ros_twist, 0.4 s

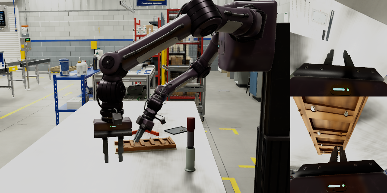R 526 -158 817, 45 19 -87, -45 89 -4, 6. L 520 483 976, 0 0 -100, 97 26 0, 31. Base. Camera 342 1362 1336, 9 -98 -19, -100 -9 -1

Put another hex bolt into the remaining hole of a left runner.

right_twist: {linear: {x: 0.002, y: -0.002, z: -0.016}, angular: {x: 0.00, y: 0.00, z: 0.00}}
right_gripper: {position: 0.000}
left_twist: {linear: {x: 0.000, y: 0.000, z: 0.000}, angular: {x: 0.00, y: 0.00, z: 0.00}}
left_gripper: {position: 0.031}
cmd_vel: {linear: {x: 0.000, y: 0.000}, angular: {z: 0.000}}
